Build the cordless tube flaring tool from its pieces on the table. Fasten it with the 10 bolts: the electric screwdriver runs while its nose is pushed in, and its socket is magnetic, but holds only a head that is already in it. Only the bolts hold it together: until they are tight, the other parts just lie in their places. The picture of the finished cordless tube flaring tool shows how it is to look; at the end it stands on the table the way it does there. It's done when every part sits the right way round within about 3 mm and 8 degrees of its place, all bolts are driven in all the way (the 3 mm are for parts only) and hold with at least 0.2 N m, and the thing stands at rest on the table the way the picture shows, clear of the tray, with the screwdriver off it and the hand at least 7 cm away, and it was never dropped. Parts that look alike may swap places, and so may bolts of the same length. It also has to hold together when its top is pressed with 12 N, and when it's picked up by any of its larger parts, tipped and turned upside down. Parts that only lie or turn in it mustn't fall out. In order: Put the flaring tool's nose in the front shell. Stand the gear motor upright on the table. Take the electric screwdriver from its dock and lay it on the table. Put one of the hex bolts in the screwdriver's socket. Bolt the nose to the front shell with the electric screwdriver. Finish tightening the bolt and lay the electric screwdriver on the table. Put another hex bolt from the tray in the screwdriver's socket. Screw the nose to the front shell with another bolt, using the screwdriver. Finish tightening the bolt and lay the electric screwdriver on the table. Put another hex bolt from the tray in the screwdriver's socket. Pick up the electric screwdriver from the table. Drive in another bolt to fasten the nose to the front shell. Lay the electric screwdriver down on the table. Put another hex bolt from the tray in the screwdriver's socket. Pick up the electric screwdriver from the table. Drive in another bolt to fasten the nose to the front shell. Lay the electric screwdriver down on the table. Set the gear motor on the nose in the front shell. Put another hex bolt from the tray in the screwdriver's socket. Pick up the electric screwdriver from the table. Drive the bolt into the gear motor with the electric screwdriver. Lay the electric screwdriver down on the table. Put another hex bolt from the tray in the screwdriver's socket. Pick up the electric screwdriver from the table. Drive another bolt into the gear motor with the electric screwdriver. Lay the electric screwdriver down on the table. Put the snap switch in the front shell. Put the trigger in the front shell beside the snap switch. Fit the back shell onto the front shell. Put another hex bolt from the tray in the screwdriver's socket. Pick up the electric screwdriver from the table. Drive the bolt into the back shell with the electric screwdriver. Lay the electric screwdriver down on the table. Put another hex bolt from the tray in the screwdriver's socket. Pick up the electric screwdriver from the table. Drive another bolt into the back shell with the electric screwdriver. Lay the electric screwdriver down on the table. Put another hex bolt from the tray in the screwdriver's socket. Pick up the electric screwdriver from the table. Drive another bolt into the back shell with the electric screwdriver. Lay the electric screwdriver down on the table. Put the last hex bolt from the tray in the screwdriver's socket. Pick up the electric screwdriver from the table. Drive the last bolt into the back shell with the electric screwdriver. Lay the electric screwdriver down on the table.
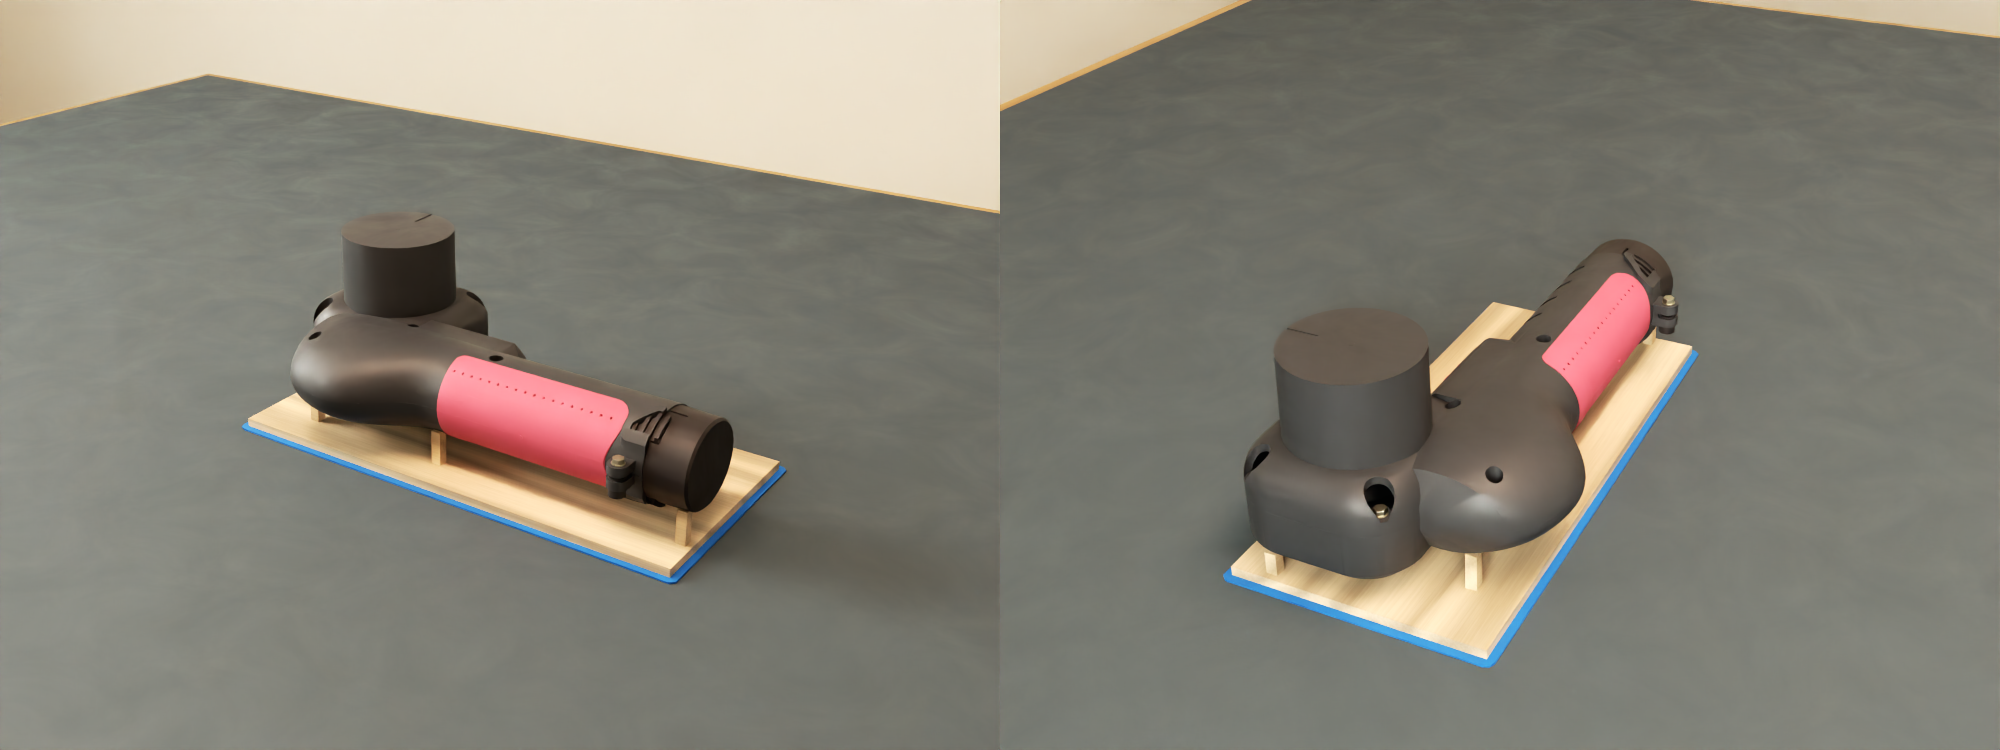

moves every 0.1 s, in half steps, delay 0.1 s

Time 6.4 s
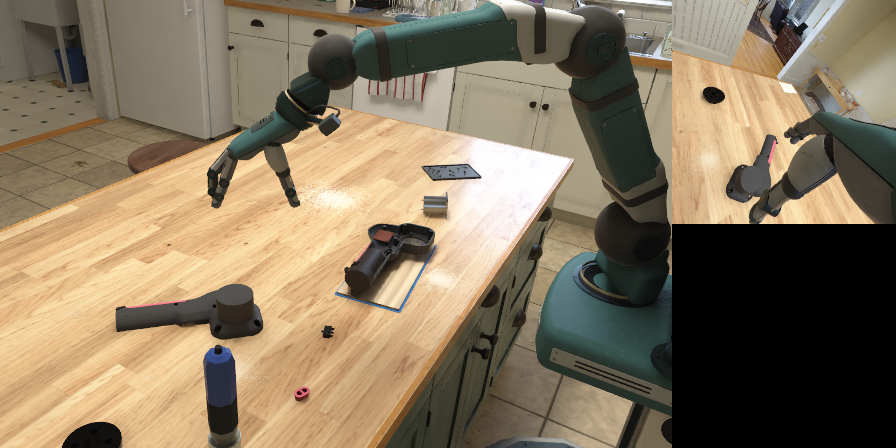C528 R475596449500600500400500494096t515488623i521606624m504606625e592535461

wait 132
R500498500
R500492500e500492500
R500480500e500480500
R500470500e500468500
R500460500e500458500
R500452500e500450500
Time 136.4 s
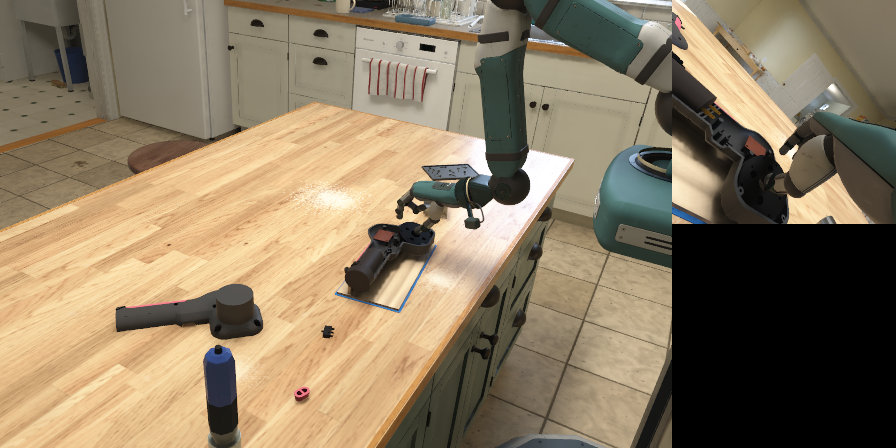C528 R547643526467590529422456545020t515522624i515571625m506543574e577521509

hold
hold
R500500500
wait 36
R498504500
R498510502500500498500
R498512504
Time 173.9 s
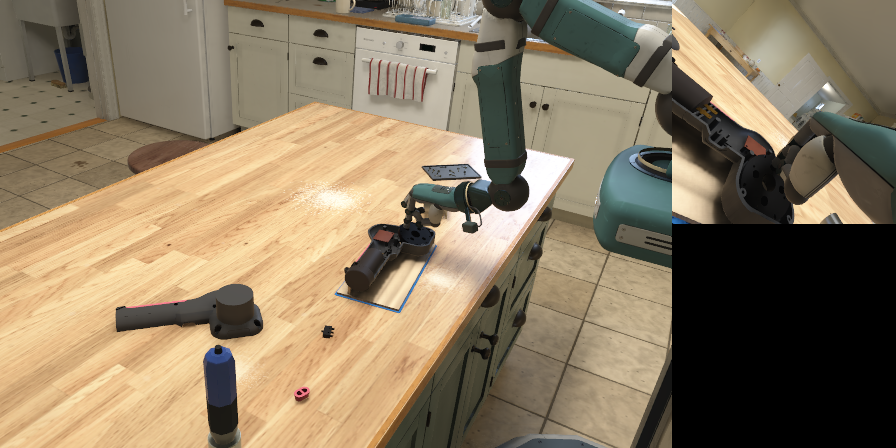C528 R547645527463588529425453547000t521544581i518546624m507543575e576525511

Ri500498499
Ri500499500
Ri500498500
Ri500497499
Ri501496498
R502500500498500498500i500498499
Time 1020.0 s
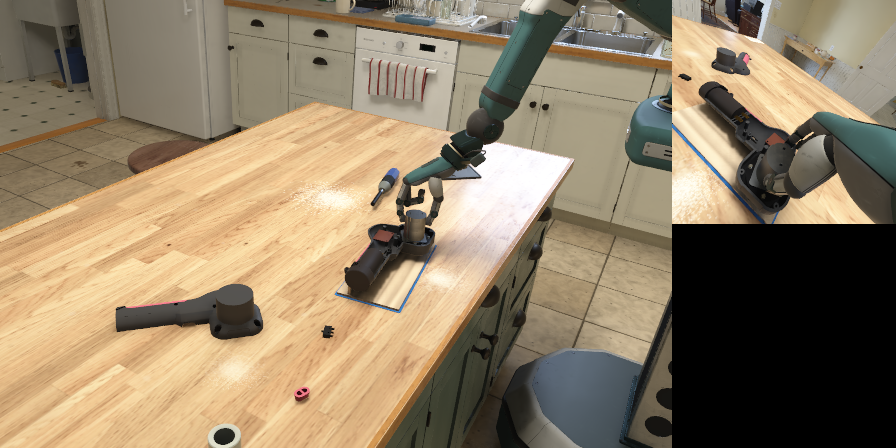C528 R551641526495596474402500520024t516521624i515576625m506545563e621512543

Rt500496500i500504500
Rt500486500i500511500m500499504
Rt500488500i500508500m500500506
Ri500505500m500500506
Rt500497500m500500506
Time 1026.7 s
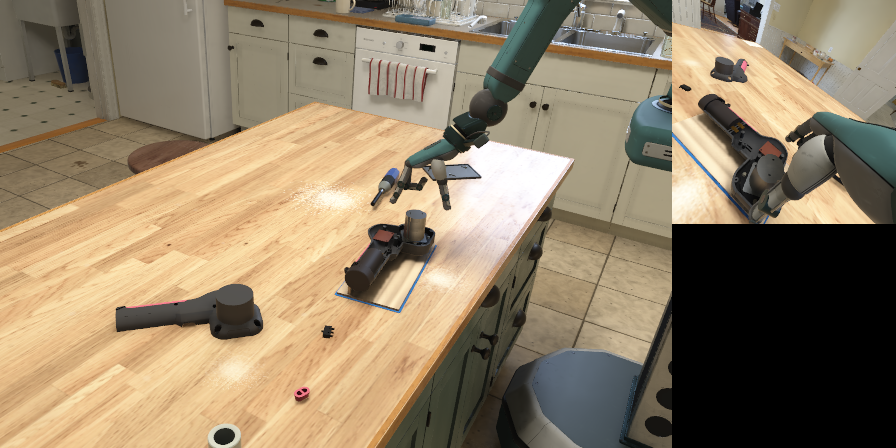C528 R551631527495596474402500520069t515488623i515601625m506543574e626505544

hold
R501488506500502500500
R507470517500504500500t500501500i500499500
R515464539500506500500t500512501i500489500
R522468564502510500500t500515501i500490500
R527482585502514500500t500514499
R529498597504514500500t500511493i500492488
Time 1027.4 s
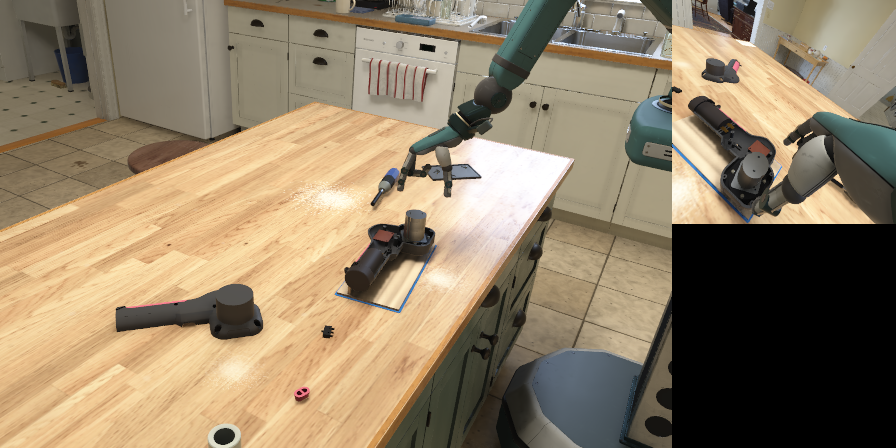C528 R554625536493597475403500526052t515500624i515590626m506543574e631498549

R529510599504514498500t500513484i500489483
R529512599504516498500t500511485i501490484
R529512599504516498500t501511489i502491492
R527510601506516501500t501511495i502490497
R529510601506516501500t501511498i501489499
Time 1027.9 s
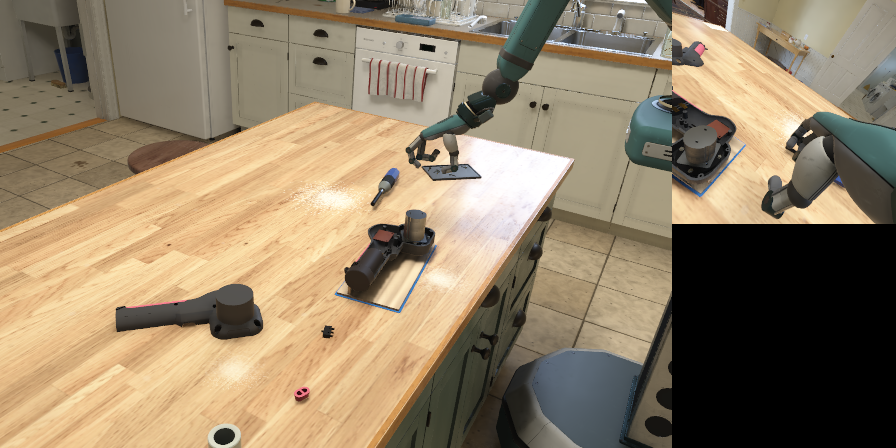C528 R561626558490597479408499538028t516516608i516577608m506543574e632497558

R529510599504516498500t501510500i501489500
R531510599504516498500t501506500i501495500
R531506599504518498500t501504500i501496500
R531504599504518498500t500498500
R531504599504516498500t500499498i501493497m500500499
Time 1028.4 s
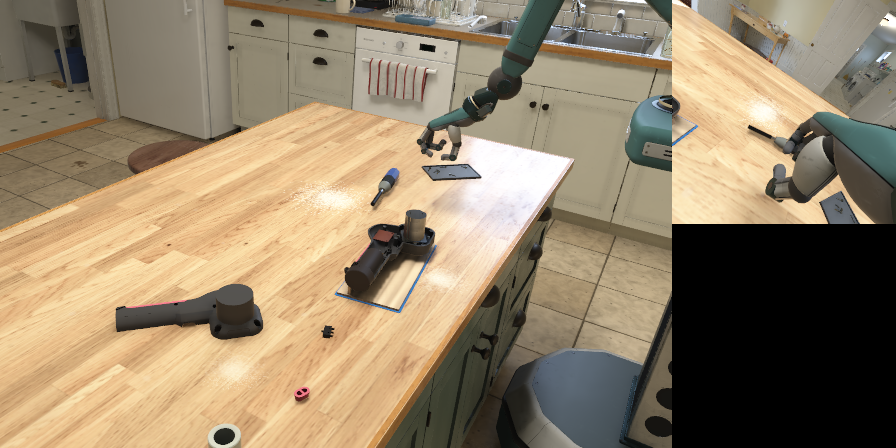C528 R569629585488598484415498553008t518530607i518564608m506543574e635497572

R533506599504516498500t500507496i502488495m500500497
R533508597504516498500t501513494i502486493
R538510596504516498500t501510496i501493496m500500497
R542510596504516498500t500496503i498510505m500500502
R544510596504516496500
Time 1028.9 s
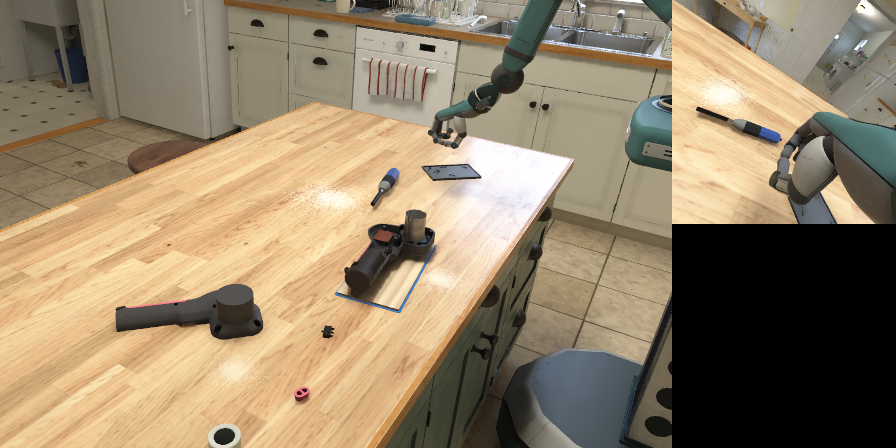C528 R577631607488599489423497564000t518538602i520551602m506543571e637498582

R548510593504516496500
R548510591504516498500m500501502
R548510595504516498500i500501500
R548512595504516496500
R548514593504516496500
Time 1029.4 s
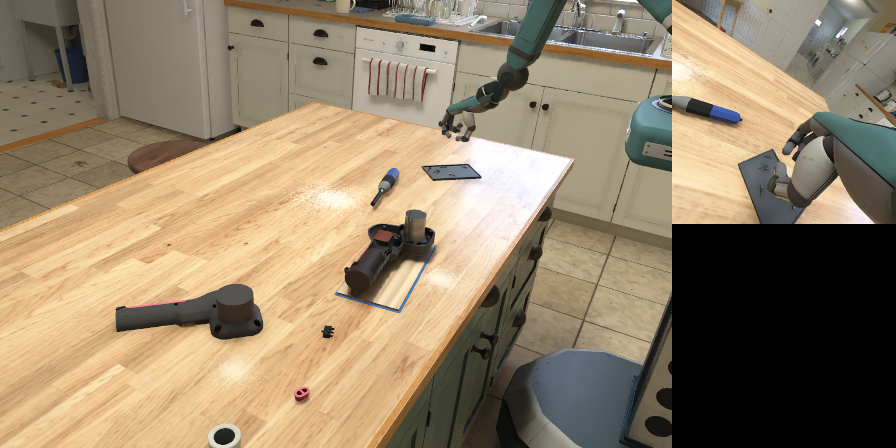C528 R588633631489599494433497574007t518531606i518563608m506544574e642501594

R541524578502514498500
R531534559502510498500
R523538538502506498500
R514532525
R509520515502502500500
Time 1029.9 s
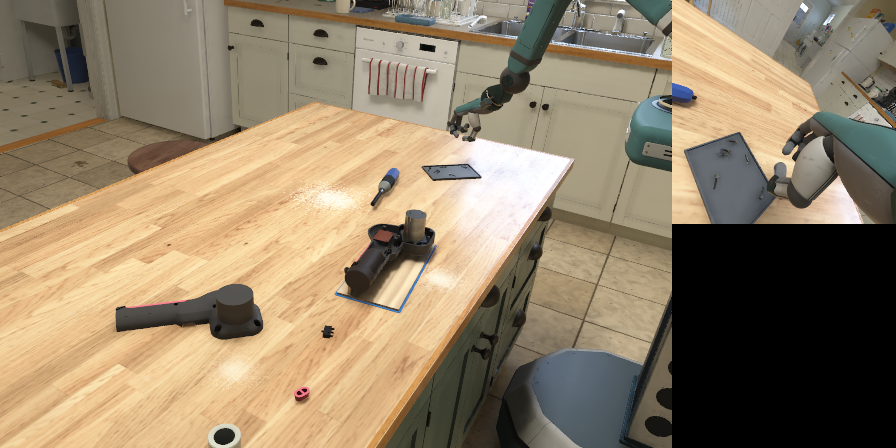C528 R597641648491600497441497581007t518531606i518563608m506544574e645509605

R503510506500502500500
hold
hold
hold
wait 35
R498502498500502502500t500501500i500499500
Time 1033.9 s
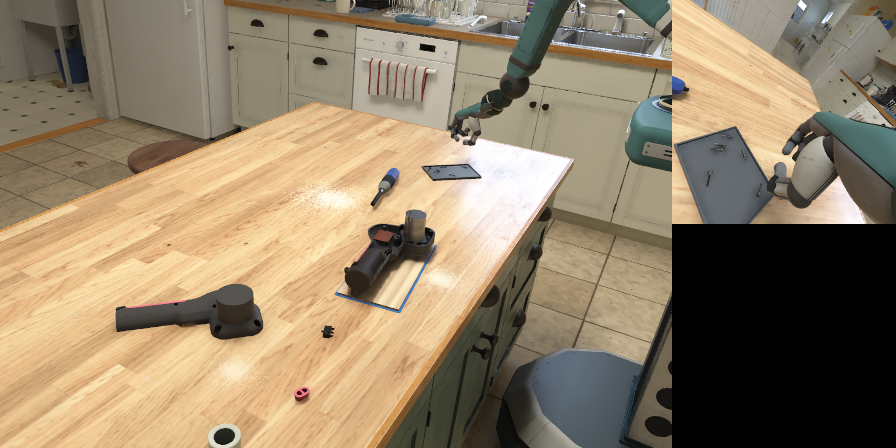C528 R598643650490600497442497581007t518531606i518563608m506544574e645510606

R494508497497506506500t500503499i500497499m500500498
R488516495495512512500t500505498i501495498m500500497
R482526494492518517500m500500497
R479532492490522521500t500499501i500501501m500500502
R477534492490524523500m500500502
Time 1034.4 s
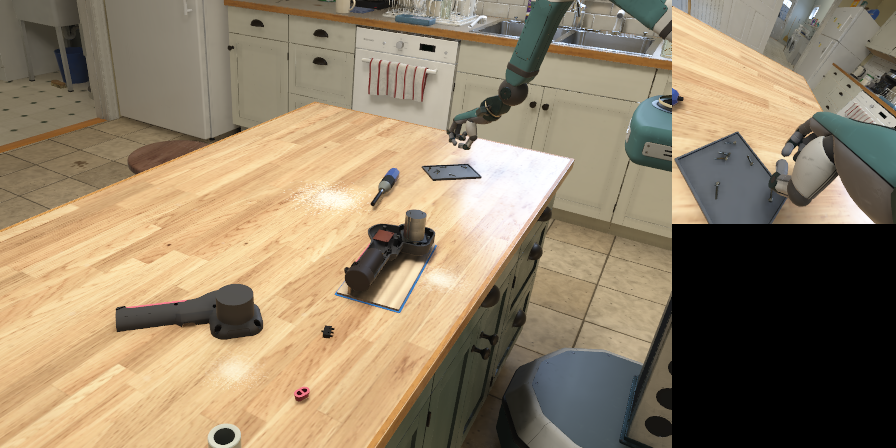C528 R594648648479598494453495588001t518535605i519559607m506544572e642515607

R477532492490524525500m500500502
R479532492490522523500m500500501
R479534492490520523500
R479542492490518521500
R485544493492514517500
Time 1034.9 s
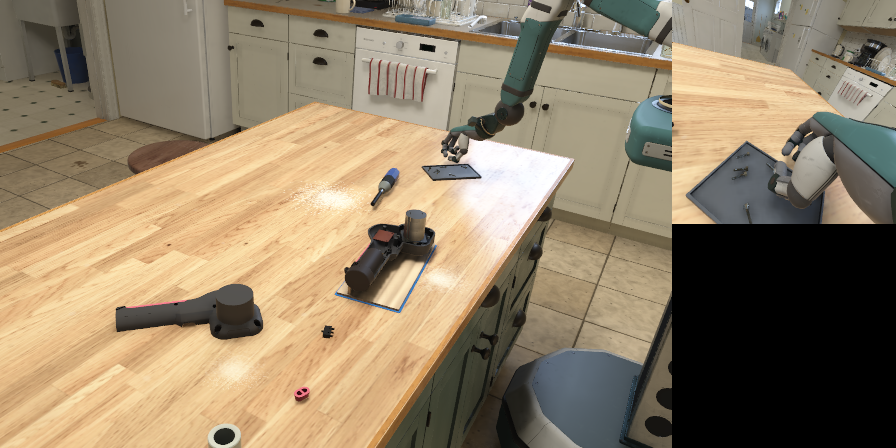C528 R588655646460591491470496595005t518533606i518561608m506544574e637524609

R492534497495508510500
R498520500
R502510500
R502510500
Ri499501501
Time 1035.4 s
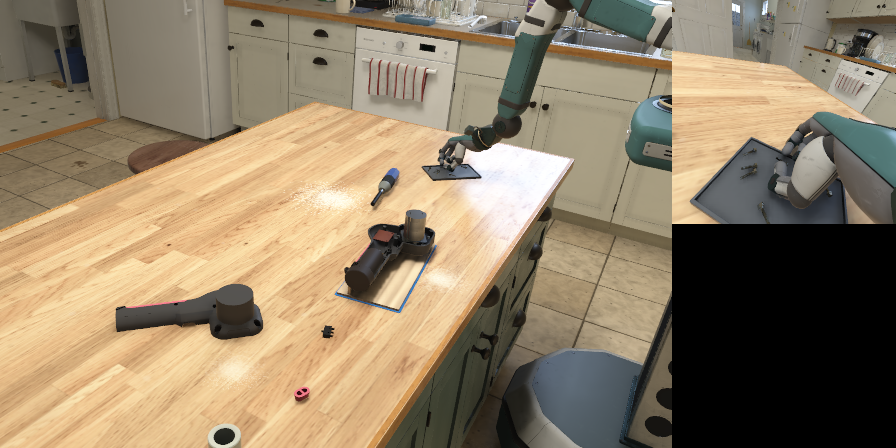C528 R586661646453588491475496597004t518533606i519560606m506544574e635532610

Rt500505500i500497502
Ri500497502
hold
Rt500502500i500496501
Rt500502500i500496501
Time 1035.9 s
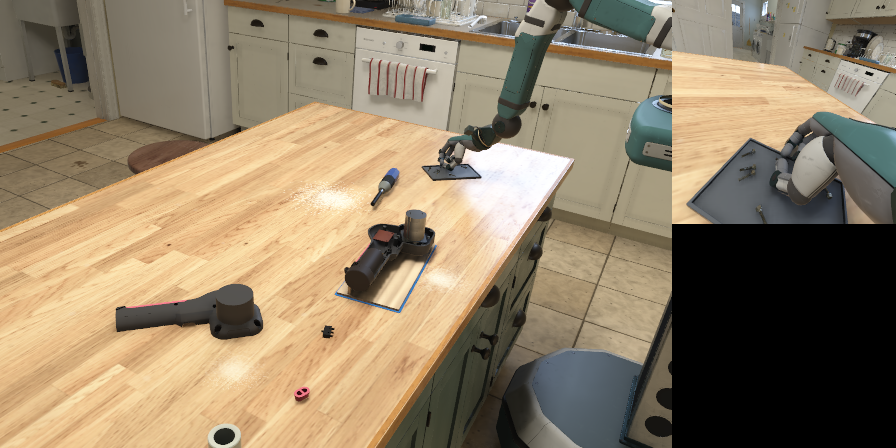C528 R586661646453588492475496597000t518537606i519557607m506544574e635532610

hold
Rt500503500i500496501
Rt500504500
Rt500500499i500501501
Rt500502498i500499499m500500499
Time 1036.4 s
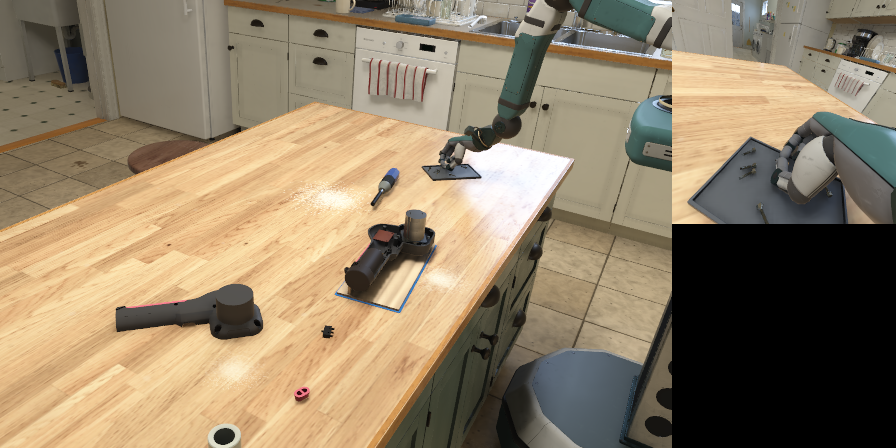C528 R586661646453588491475496597000t518539607i519553608m506544574e635532610

Rt500504497i500497498m500500497
hold
Rm500500497
Rm500500497
Rm500500497
Rm500500497
Rm500500497
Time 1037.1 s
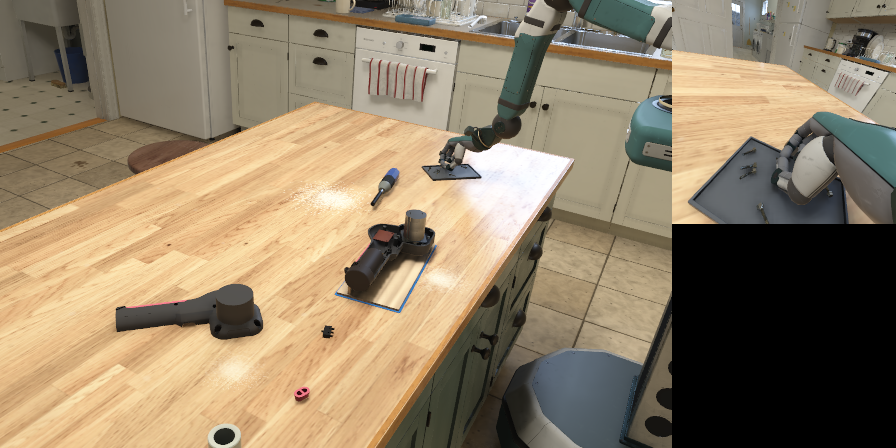C528 R586661646453588491475496597000t518539606i519553607m507544569e635532610

Rm500500497
Rm500500497
R502504498m500500497
R502502498
R500500498m500501498
R500498498
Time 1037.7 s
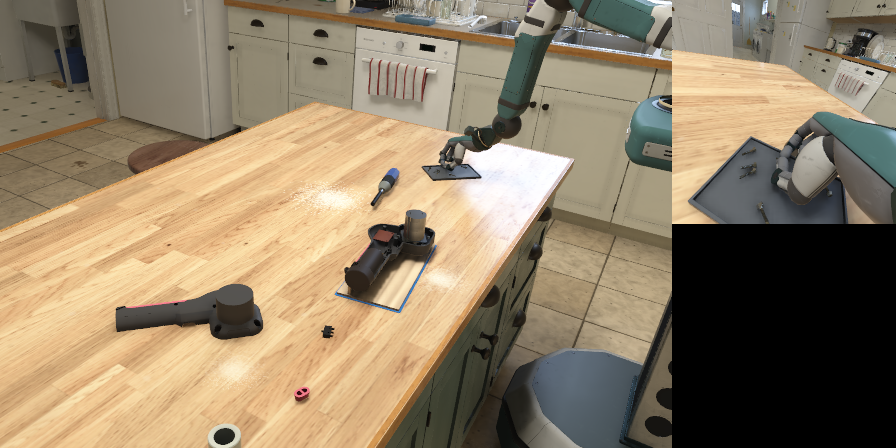C528 R586661646454588491475497597000t518539606i519553607m507544563e635532610

R500494498
R500490498i501496498
R500484500
R500484502
R500490502
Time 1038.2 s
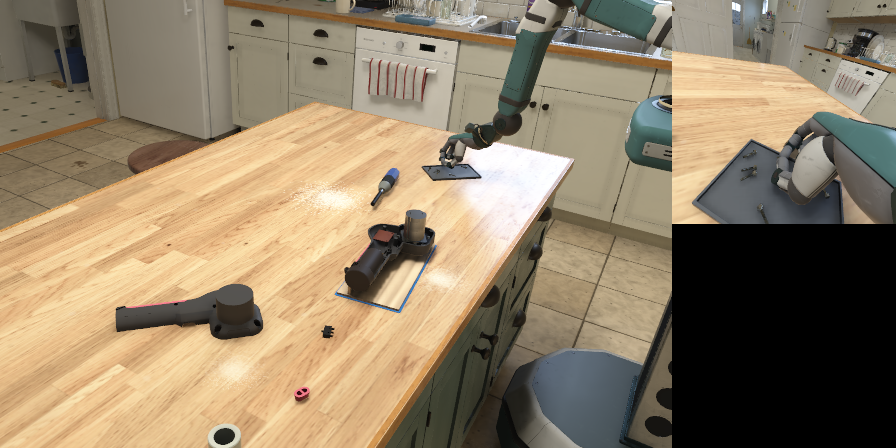C528 R586659646454588491475497597000t518540606i519553607m507545563e635529609

hold
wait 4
R500494498
R505480490
R510468475502494496500
R517468449505484488500
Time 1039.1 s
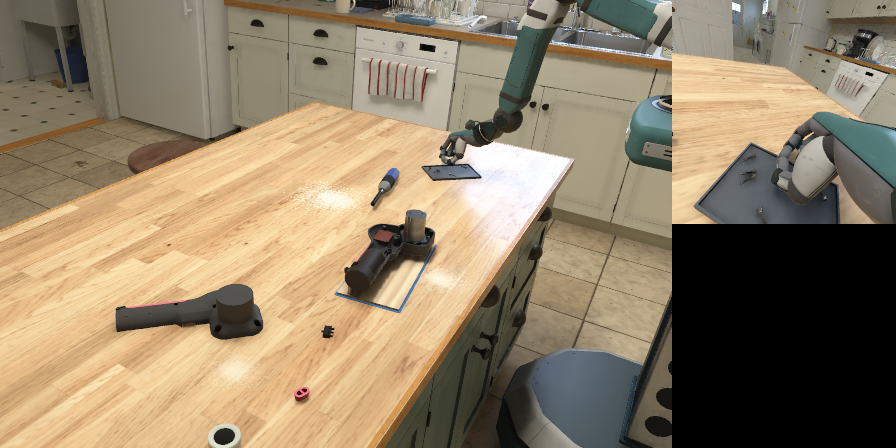C528 R587656645454588491475497597000t518540606i519553607m507545563e636525608

R522474430508474483500
R527486420510466477500
R530496416510460473500
R528502414513458471500
R527512418510458473500
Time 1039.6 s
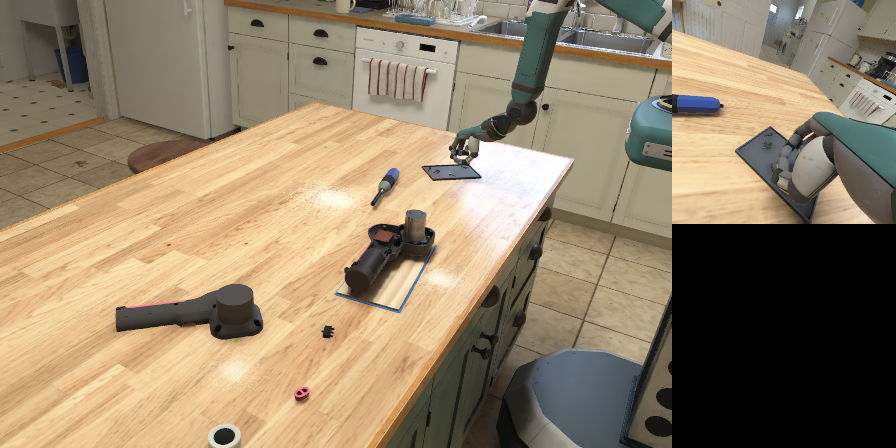C528 R594651628471595489452496588000t518540606i519553607m507545563e636516602

R529532426510464477500
R526546438507472485500
R516544461503484492500
R506534480500494496500
R503522492
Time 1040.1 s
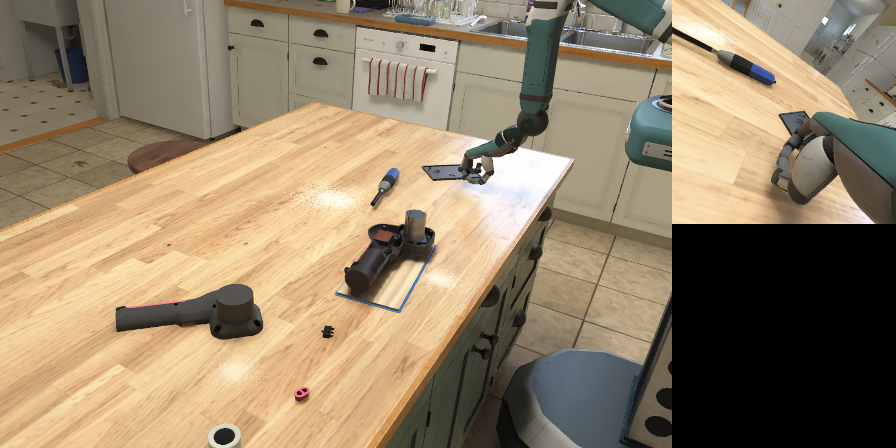C528 R601659612491599492429499571000t518540606i519553607m507545563e630519598

R503514494t500502499i500497499
Rt500501500i500499500
R500502498500500500500t500498500i500502500
R500500500t500496500i500504500
Rt500493500i499508500m500500501
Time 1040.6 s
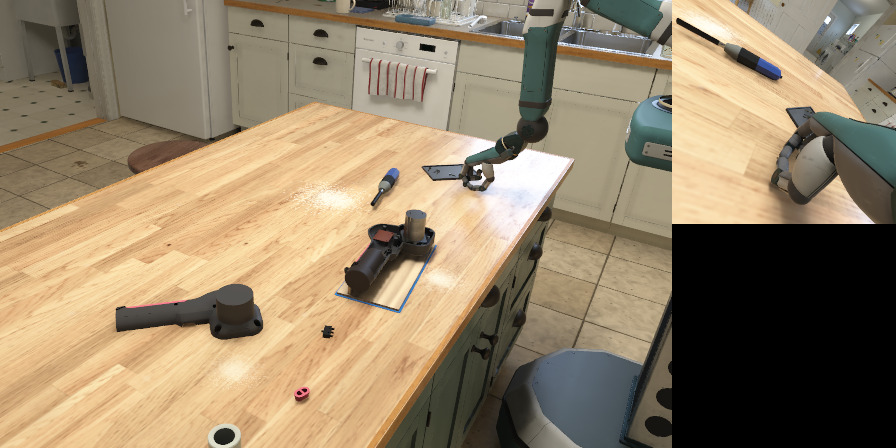C528 R602662611491599491429500570000t518539606i519553607m507545563e629522598

Rt500493501i499508500m500499505
Rt500495500m500499506
Rt500498500m500500506
Rm500500506
Rm500500505
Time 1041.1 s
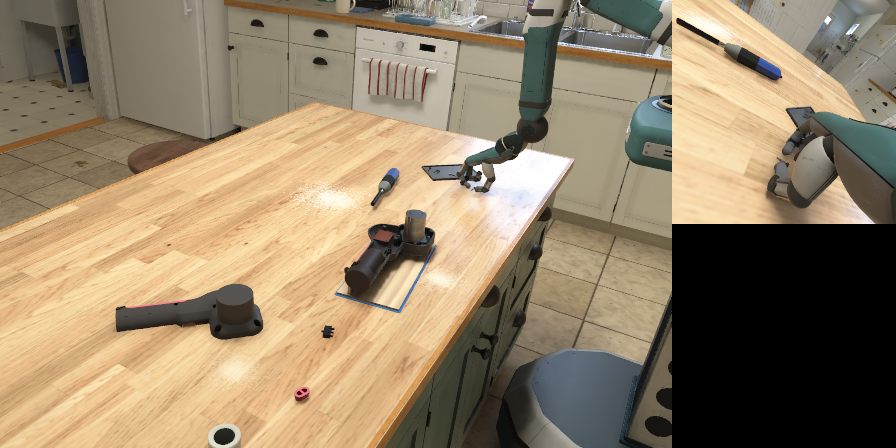C528 R601662611491599491429500570006t518532606i518562607m507544568e629522598

Rm500499504
hold
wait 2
R500498500
R500482500
R500470502
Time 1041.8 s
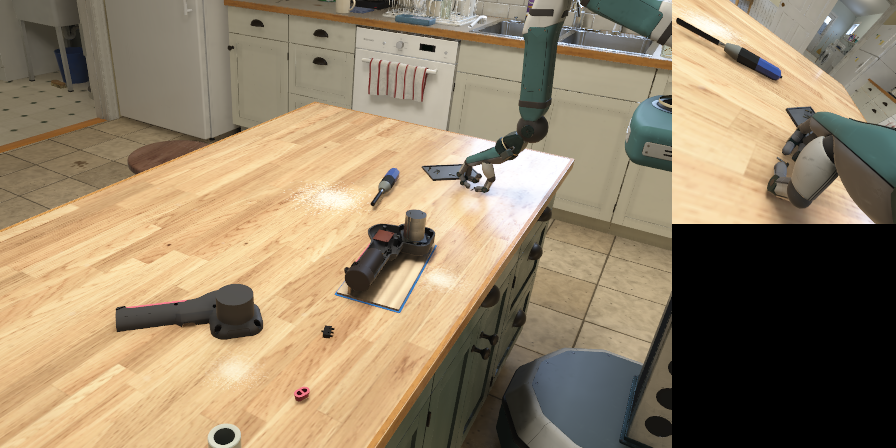C528 R601662611491599491429500570006t518532606i518562607m507543574e629521598

R500474502
hold
hold
hold
hold
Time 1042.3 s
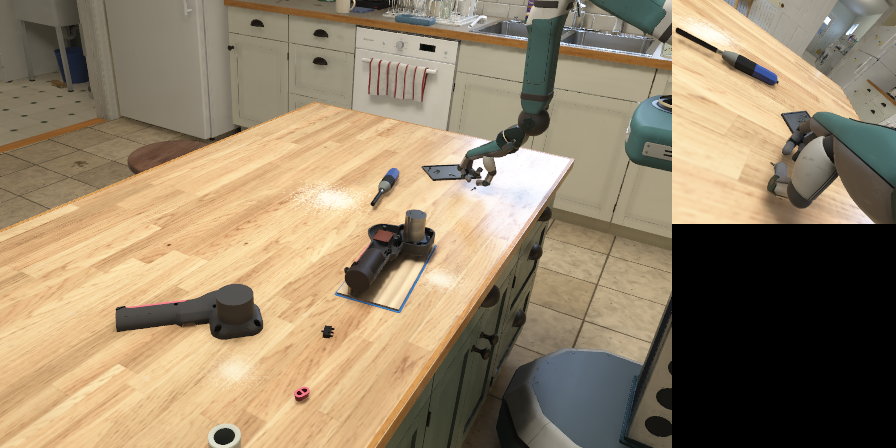C528 R601658611491599491429500570006t518532606i518562607m507543574e631518597

hold
R494488518502500500500
R484470545506500501500
R479462554508502501500
R482468547
R489480529504500500500
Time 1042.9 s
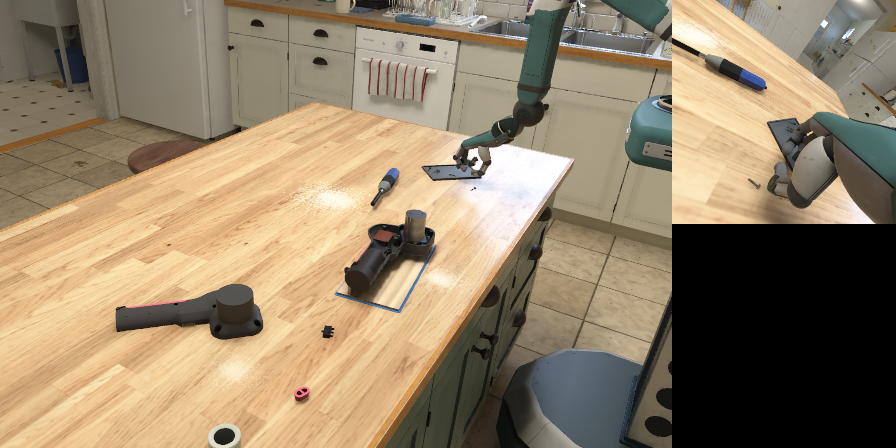C528 R598652620491599495429497571006t518532606i518562607m507543574e635513598

hold
hold
hold
hold
R500500500
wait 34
R502502498t500501500
R505508488496502500500t500503499i500498499m500500499
R510516475494502499500t500504498i500497499m500500497
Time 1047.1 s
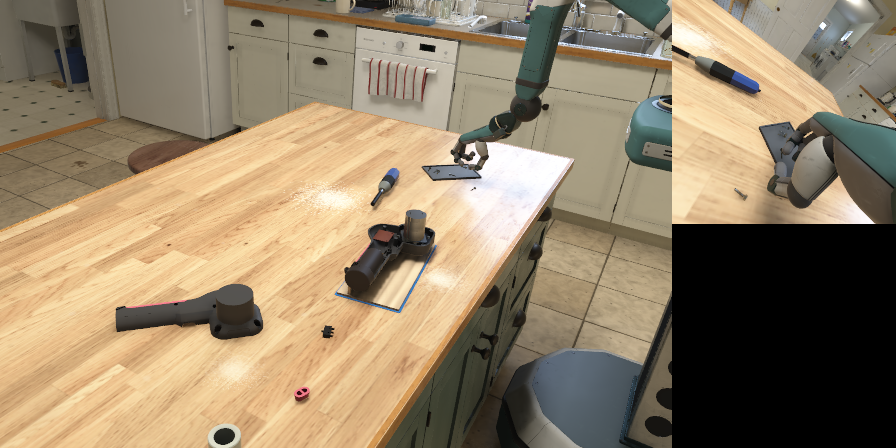C528 R598651622491600496429496571006t518532606i518562607m507543574e635513598

R516526461492502499500t500503499
R520536454492502499500m500500497
R516544459492502499500t500498501i500501501m500500502
R509544469494500499500
R503532484t500498501
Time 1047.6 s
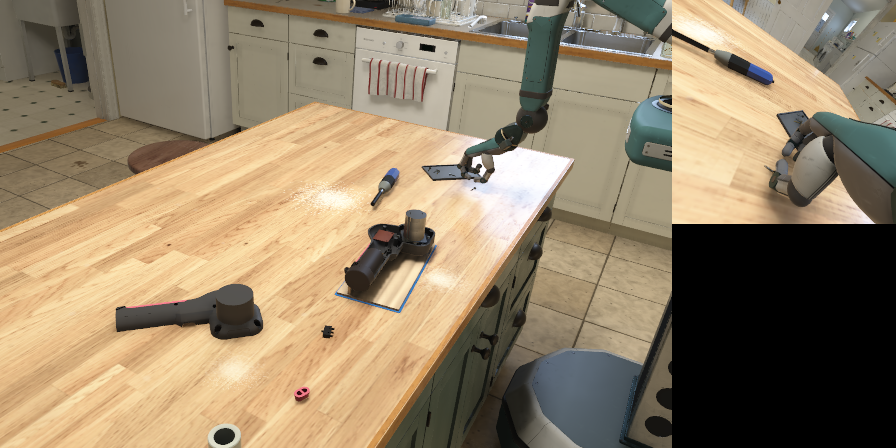C528 R601660612491599490431502572002t518534606i518560607m507543572e630520598

R501518494m499501502
R500508500
hold
Rt500505501i500496501
hold
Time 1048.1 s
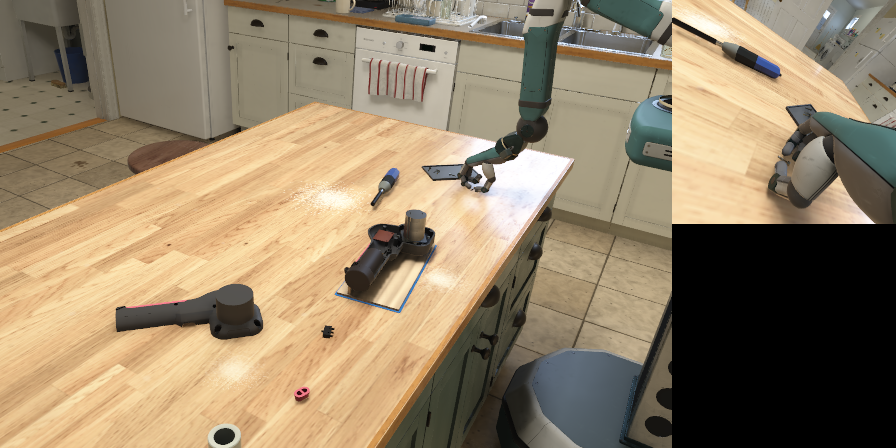C528 R602663610491599489431502572004t518533606i518561607m506544574e629522598

Rt500504500
Ri500495500
Rt500501500i501495500
Rt500501500
Rt500502500i501495500
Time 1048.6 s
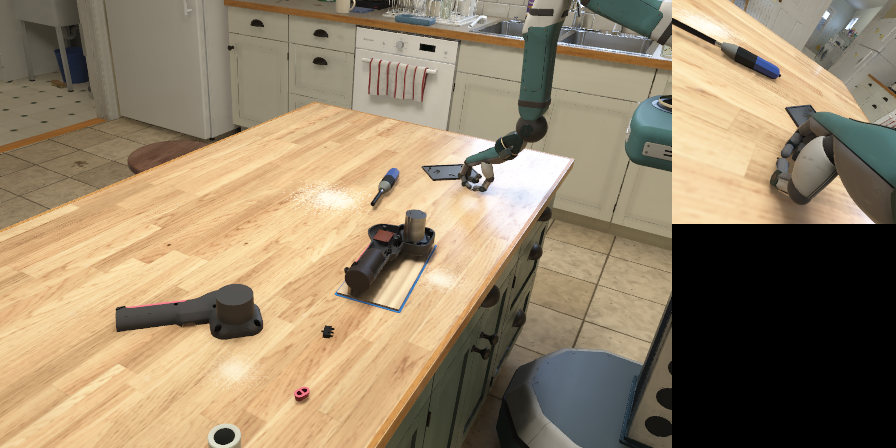C528 R601663611491599489431502572000t518538606i519556608m506544574e629522598

Rt500503500i500496500
Rt500503500
Rt500499500i499500500
Rt500501499i500498499m500500499
Rt501502498i501497498m500500497
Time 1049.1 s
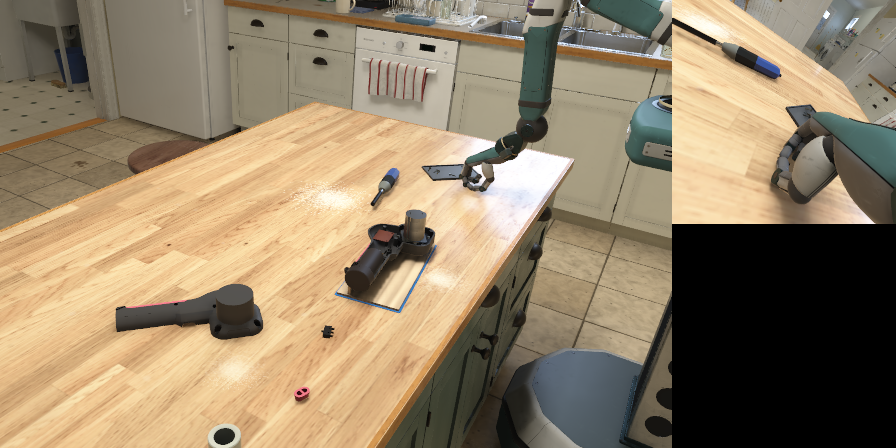C528 R602663611491599489431502572000t518540606i519553608m506544574e629522598

Rt500502499
Rm500500497
R500500500m500500497
R500498500m500500497
R500496500m500500497
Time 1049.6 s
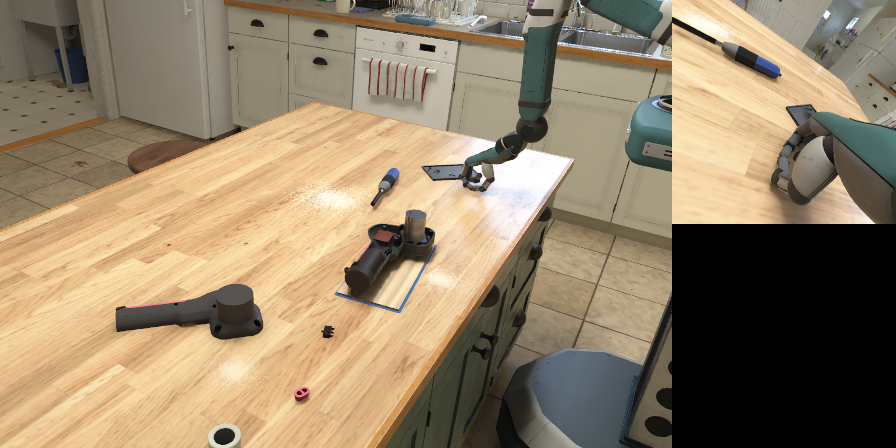C528 R602663611491599489431502572000t518540606i520552607m506544570e629522598

R500494500m500500497
R500492502m501500497
R500488502
R500484500
R500488500m500501499
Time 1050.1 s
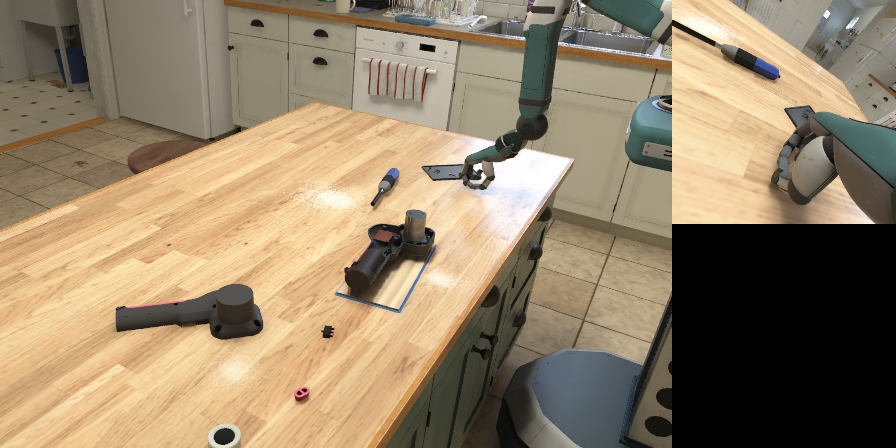C528 R602661611492599489431502572000t518540606i520552607m507544566e630521598

hold
R500498500
hold
hold
hold
hold
